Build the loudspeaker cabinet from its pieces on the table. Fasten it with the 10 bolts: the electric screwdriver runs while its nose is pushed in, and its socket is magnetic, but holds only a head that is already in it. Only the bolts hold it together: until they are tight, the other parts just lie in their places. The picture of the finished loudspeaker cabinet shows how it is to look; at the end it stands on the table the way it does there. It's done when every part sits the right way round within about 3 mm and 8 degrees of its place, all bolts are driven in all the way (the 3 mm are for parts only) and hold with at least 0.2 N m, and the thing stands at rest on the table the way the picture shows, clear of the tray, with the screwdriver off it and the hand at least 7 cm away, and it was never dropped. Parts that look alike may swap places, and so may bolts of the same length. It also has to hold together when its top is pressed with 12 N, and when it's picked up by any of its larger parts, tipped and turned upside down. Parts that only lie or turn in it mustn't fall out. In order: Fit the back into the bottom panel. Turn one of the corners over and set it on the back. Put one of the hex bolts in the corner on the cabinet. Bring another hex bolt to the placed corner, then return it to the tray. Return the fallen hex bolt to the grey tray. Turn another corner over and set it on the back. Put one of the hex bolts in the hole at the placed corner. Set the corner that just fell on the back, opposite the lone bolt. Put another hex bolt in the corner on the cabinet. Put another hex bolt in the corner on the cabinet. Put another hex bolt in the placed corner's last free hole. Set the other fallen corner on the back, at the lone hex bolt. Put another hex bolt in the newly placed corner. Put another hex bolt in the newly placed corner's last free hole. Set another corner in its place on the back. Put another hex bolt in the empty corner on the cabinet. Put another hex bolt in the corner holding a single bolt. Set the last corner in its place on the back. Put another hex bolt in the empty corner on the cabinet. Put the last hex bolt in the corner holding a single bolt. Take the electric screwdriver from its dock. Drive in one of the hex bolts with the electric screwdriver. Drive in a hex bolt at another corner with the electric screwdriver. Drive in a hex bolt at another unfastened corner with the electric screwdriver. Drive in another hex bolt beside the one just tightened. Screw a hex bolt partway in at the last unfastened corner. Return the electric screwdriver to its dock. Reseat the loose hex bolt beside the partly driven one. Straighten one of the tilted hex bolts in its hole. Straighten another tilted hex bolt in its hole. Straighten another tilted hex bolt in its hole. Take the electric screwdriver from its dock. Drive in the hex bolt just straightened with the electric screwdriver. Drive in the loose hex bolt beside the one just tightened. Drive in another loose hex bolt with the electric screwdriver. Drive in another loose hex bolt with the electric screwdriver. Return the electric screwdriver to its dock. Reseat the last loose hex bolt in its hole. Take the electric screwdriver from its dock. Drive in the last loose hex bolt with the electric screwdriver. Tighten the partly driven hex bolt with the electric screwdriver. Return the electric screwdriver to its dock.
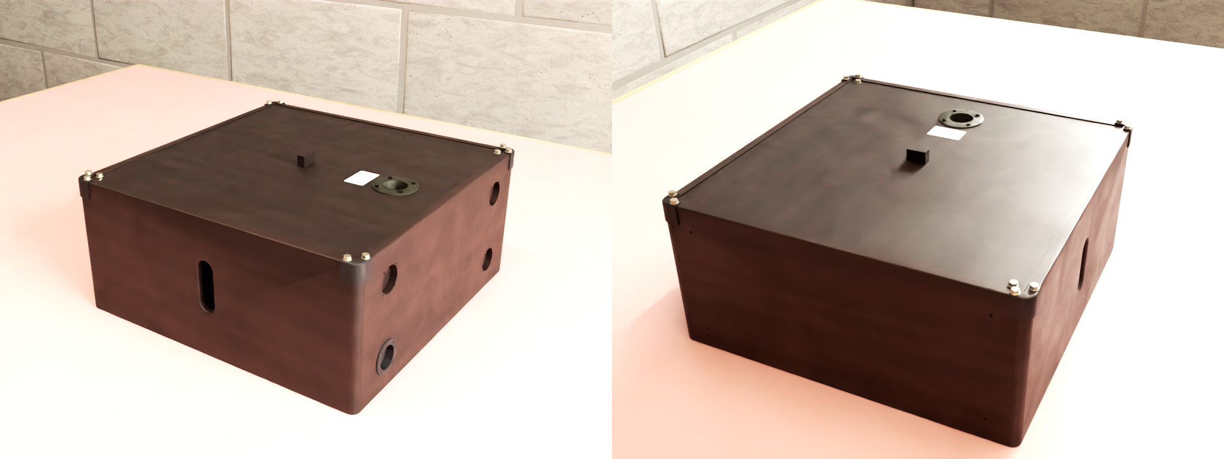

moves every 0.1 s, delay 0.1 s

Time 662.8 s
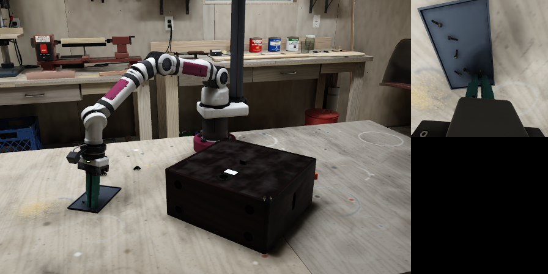C520 R415636480492598485589500454006

R500491500
R500487501
R502481501500498500500
R506475501501495501500
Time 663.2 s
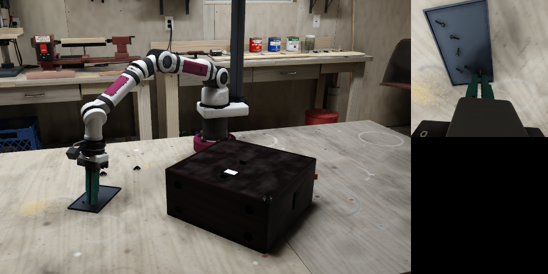C520 R415633480492598484589500454006

R513469502503490502500
R521465502505484503500
R529464503507477504500
R534466504509472505500
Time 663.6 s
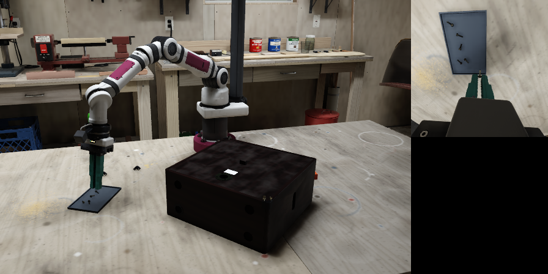C520 R421620481490599486595505468006

R537471505511468506500
R540476506512465506500
R540481509512465506500
R539483512513465506500
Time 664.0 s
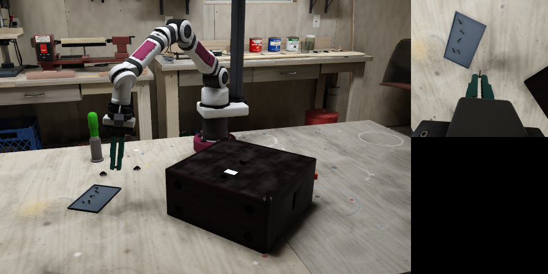C520 R436607483485599494598516516006

R536485514514465506500
R533488514514465506500
R532489514514465506500
R531490515515465506500
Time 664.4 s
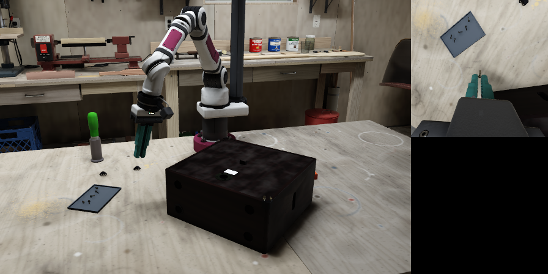C520 R452600488475597502574517565006

R530492516516466506500
R528494516516466507500
R526496516517466507500
R524497516517466507500
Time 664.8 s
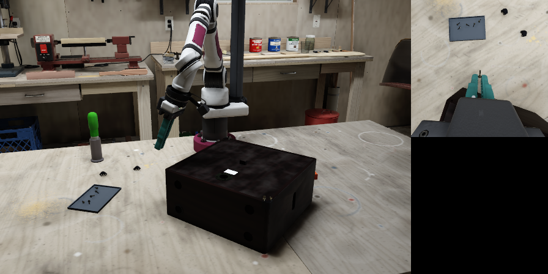C520 R464596495463592507530505595006

R522497516518467508500
R521498517518468508500
R520498517519468508500
R519498517520469509500
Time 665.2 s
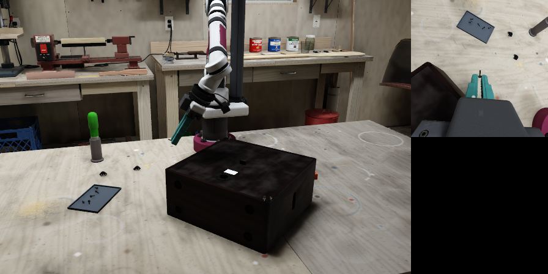C520 R474595502448585507481481596006

R518499516520469510500
R517499516520469510500
R516499516521470511500
R516499515522471512500
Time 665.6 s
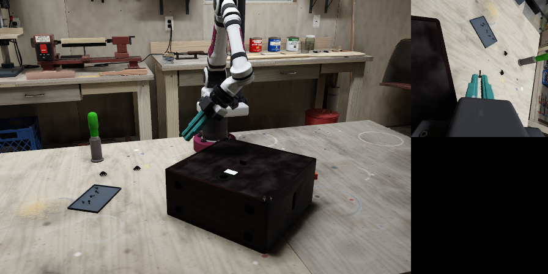C520 R482594509434575502446451569006

R516499514522472513500
R515500514522473513500
R514500513522473514500
R514500512522474514500
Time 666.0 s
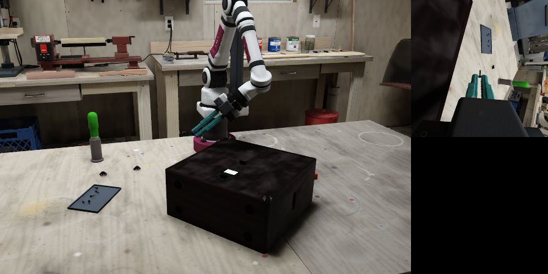C520 R489593515421561492439424522006

R513500511523475515500
R513501510523475517500
R513501509523476518500
R513500509523476519500
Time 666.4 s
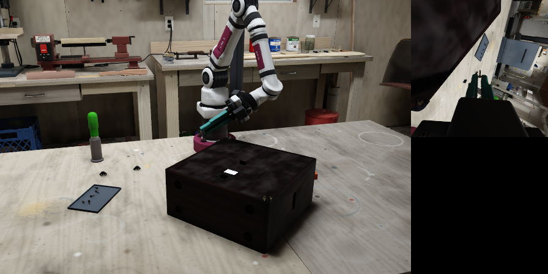C520 R494593520415547477459413473006

R513500509522477519500
R514501509522479520500
R515502508522480522500
R516502508522480523500
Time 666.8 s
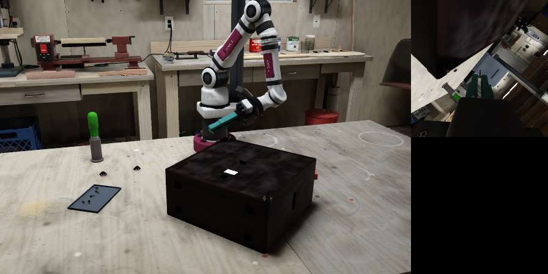C520 R500593524414531460501422437006

R517502507521481524500
R517502508521482525500
R517502508520483525500
R517501508519484526500
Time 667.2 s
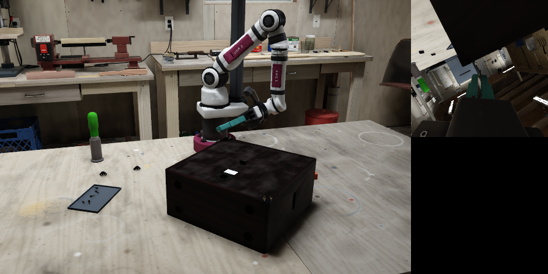C520 R508594528420516442546454424006

R514502507516486523500
R511503506513489519500
R507504503508494513500
R503503501504497506500
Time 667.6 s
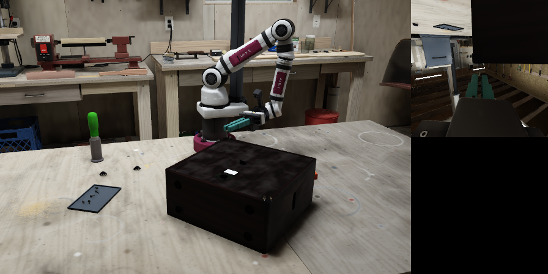C520 R514595531430505428571493430006

R501502501
hold
hold
hold
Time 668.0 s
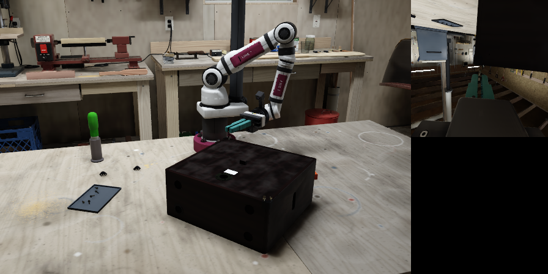C520 R515596531432504427573499432006

hold
R500500500500500501500
hold
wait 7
R500502501
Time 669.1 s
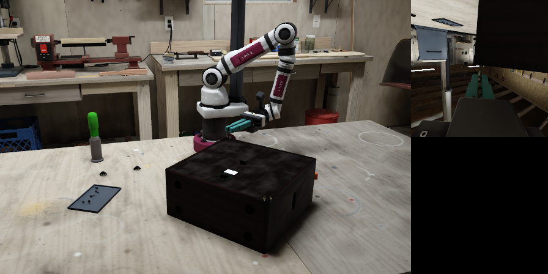C520 R515596531432503427573500432006

R501503502
R501503502500500499500
R500503502
R500503501
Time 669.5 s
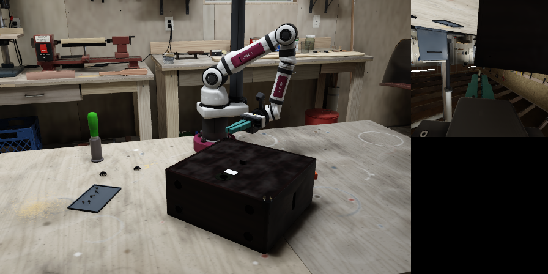C520 R515597532432504427573499432006

R501503500
R501502500
hold
R500501500
hold
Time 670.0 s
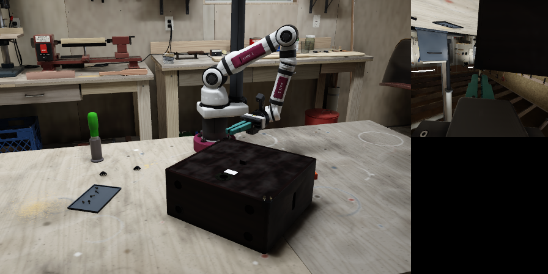C520 R515598532432504427573499432006

R500501500
R500501501
R500502501
hold
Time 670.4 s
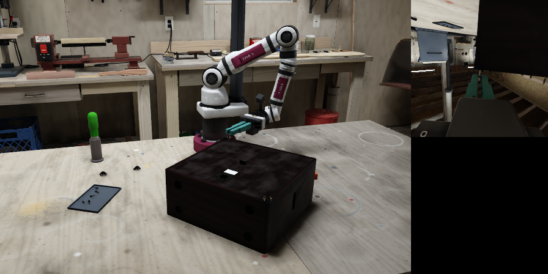C520 R515598533432504427573499432006

R500500500
hold
hold
hold
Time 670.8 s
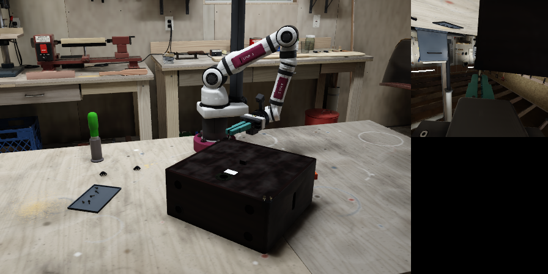C520 R515598533432504427573499432006

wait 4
R499501499
hold
R499501498
R499501497
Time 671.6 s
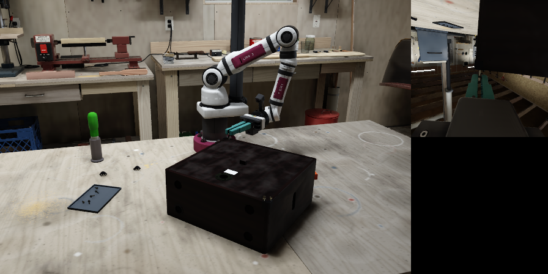C520 R515598533432503427573499432006

R499502497
R499502498
hold
hold
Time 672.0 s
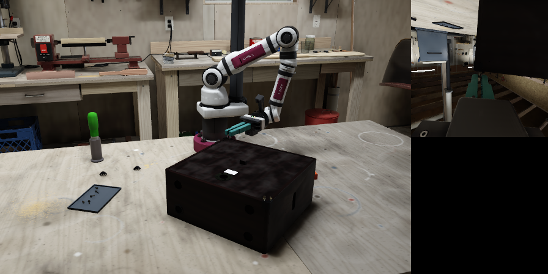C520 R514599532432504427573499432006

R500501499
R500502499
R500502499
R500502499
R500502499
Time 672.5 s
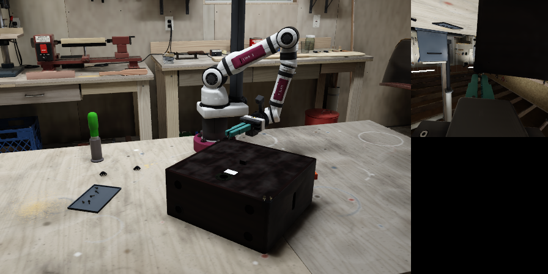C520 R515599532432504427573499432006

R500502499
hold
R500501499
hold
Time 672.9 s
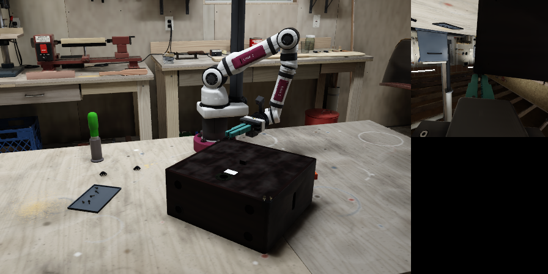C520 R515600532432503427573499432006

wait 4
R500502500
R499502500
hold
hold
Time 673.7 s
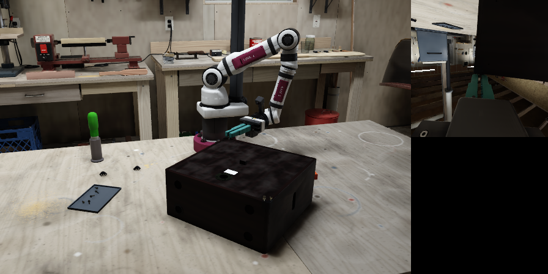C520 R515600532432503427573499432006

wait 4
R500502499
hold
R500502499501500500514
hold
R500501500
R500500500500500499490
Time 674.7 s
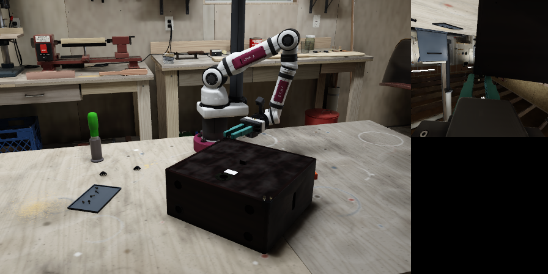C520 R515600532432503427573500432020

R500500500
hold
hold
hold
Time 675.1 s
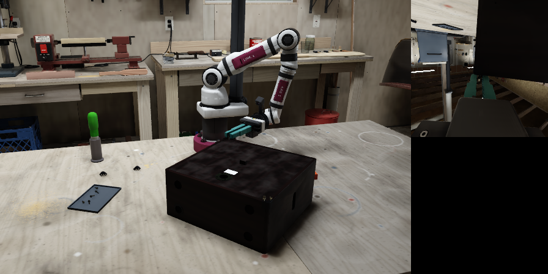C520 R515601532432504427573499432010

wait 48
R501498501
R501494501
R501490502
R502487503499500500504
R501486501497501496500
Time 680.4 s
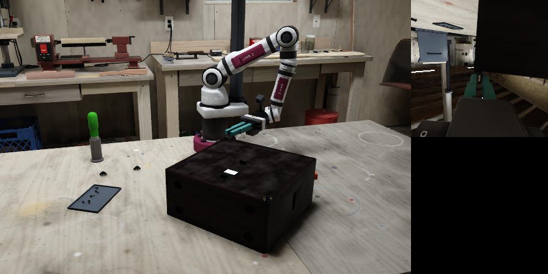C520 R515598532432504427573499432010

R498486498495503491503
R493489492491506484500
R488493487487508477500
R485495484484510473500
